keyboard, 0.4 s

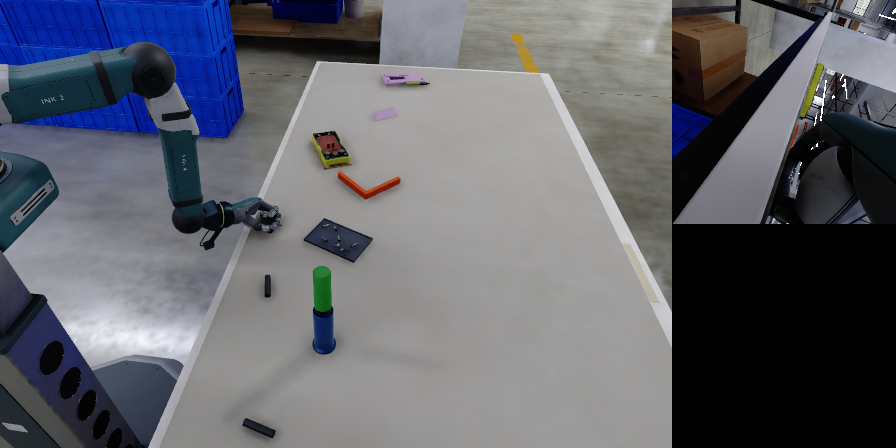R -146 786 895, 90 41 -16, 21 -8 97, 0, tips 18 38 105, 20 53 107, 7 45 65. Base. Camera 1551, 0 66 75, 100 0 0

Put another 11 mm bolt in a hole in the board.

> r8 index 0 -1 0 middle 0 0 -1
